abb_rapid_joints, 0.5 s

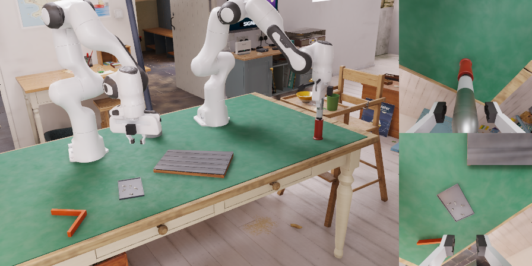R joints 11 -8 3 151 1 38 59, 471 -260 198, 0 0 -100, 71 70 0, 30. L joints -2 17 -28 122 12 44 -187, 558 636 185, 0 -1 -100, -50 86 -1, 54. Camera 1823 -745 797, -81 45 -38, 51 86 -5
T_ROB_R: MoveAbsJ [10.6,-8.5,3.1,150.9,0.8,37.6,58.6], vmax, fine, tool0;
T_ROB_R: g_MoveTo 29.9;
T_ROB_L: MoveAbsJ [-1.6,17.1,-27.9,121.7,11.7,44.1,-187.0], vmax, fine, tool0;
T_ROB_L: g_MoveTo 53.8;

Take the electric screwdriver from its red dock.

T_ROB_L: MoveAbsJ [-1.4,17.1,-28.0,122.0,11.3,43.4,-186.7], vmax, fine, tool0;
T_ROB_L: g_MoveTo 13.8;
